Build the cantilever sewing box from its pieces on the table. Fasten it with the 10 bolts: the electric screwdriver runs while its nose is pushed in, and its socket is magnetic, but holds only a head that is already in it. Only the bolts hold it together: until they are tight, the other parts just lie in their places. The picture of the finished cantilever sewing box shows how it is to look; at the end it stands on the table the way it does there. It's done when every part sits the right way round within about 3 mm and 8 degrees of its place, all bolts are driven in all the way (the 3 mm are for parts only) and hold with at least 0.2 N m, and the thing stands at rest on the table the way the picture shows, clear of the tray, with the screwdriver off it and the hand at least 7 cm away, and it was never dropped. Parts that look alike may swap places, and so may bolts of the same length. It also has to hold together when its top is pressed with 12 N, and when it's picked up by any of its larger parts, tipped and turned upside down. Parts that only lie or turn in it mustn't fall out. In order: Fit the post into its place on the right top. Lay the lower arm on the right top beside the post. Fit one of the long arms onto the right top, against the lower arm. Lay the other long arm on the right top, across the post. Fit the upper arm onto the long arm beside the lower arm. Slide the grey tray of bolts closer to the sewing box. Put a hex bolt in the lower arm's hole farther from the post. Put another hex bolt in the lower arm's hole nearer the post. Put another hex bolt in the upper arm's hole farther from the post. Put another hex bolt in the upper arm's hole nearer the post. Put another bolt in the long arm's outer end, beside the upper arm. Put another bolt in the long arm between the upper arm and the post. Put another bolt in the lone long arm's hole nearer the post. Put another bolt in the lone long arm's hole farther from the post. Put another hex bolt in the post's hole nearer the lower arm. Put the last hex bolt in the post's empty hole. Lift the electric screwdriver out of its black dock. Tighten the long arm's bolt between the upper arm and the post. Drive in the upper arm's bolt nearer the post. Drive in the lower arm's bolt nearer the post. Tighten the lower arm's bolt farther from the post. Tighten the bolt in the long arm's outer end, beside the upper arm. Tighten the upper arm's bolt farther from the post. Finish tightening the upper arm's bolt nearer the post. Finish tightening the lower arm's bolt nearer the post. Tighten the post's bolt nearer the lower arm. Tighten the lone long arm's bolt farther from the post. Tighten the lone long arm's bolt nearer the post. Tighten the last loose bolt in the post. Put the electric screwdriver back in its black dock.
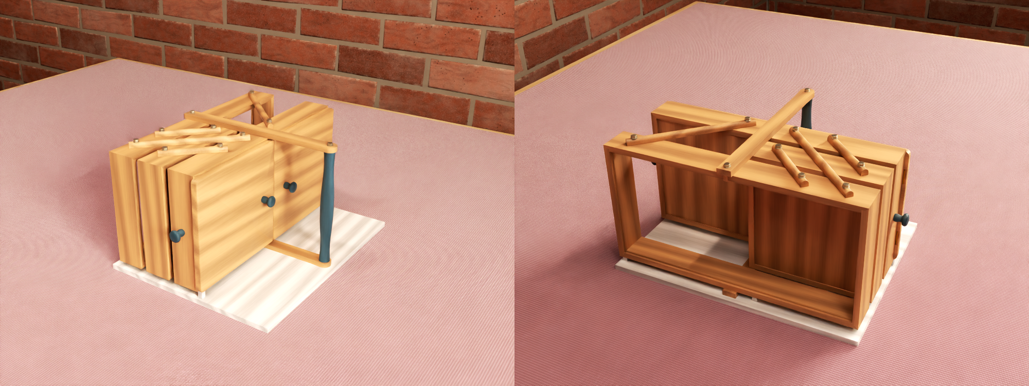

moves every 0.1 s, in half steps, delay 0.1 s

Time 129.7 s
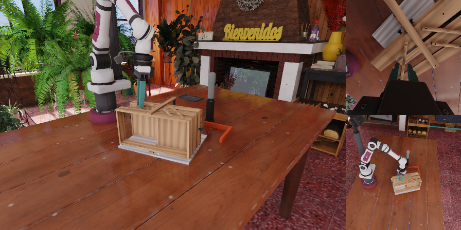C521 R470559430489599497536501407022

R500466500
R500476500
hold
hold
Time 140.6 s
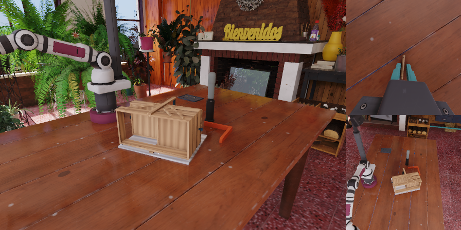C521 R329594380503597477400501490015

R501518503517502503500
R500520500
R500514500
hold
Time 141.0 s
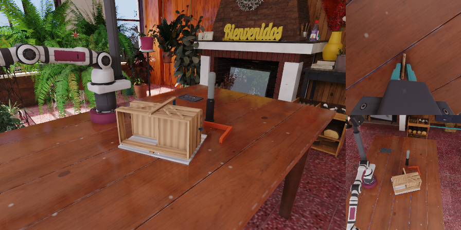C521 R329597381501600490400500492015

R500504500
hold
R500504500500500500485
hold
hold
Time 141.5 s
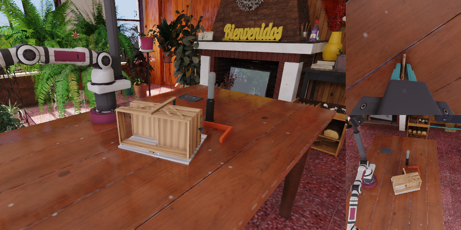C521 R329598381501600490400500492012

hold
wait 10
R500494500
R502472501
R513448501
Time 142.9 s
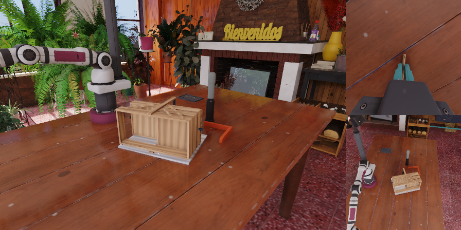C521 R329597381501600490400500492006

R534432505500498500500
R556426511
R574430515503496499500
R584440518504496498500
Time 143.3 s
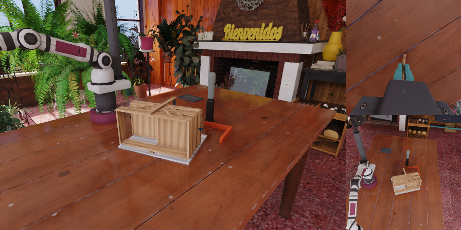C521 R335585382500599489400499491006

R590448519502496497500
R594452521502496497500
R597456520502494497500
R599460520
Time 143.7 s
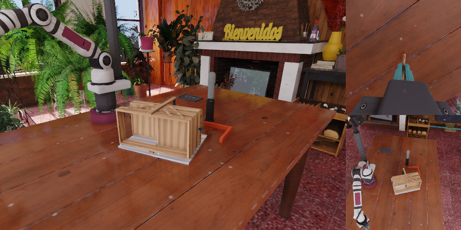C521 R353573386500599490401499488006

R599462520501496498500
R599466520501496498500
R599468520502494497500
R600470518
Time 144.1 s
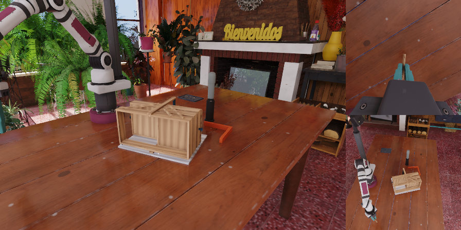C521 R373565390500599490401499485006

R602472519501496498500
R604472520501494498500
R604474520
R601476521502494497500
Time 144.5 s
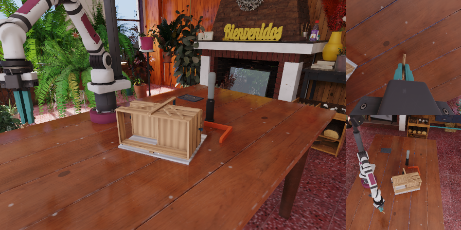C521 R397559394501599490402499481006

R601476521
R603476522501496498500
R604478520501496498500
R604482520501494498500
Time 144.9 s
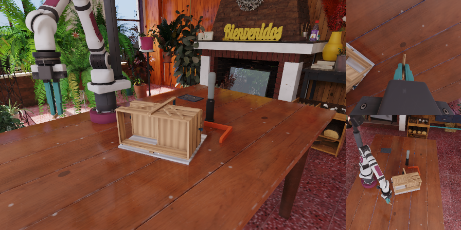C521 R415554398501600490402499479006

R603484522502494497500
R604486523
R604486523499496497500
R604486523499494497500
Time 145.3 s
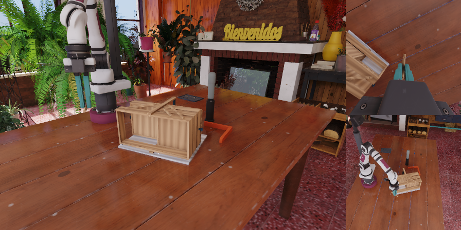C521 R439550403501600490403499476006

R604488520502494497500
R605490518502494497500
R605490521
R605492521499496497500
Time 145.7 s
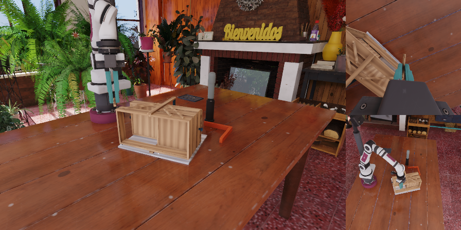C521 R457548407501600491404499472006

R605496521501494498500
R607500522501494498500
R607502522500496496500
R605506521500496496500
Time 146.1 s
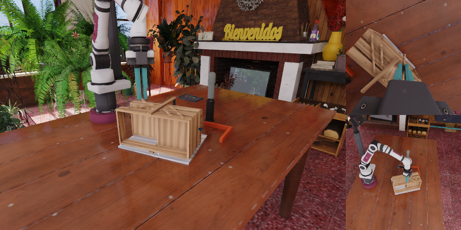C521 R479547411501600491405498469006

R605512521500494496500
R601522521499494497500
R591532517
R573540514501496498500
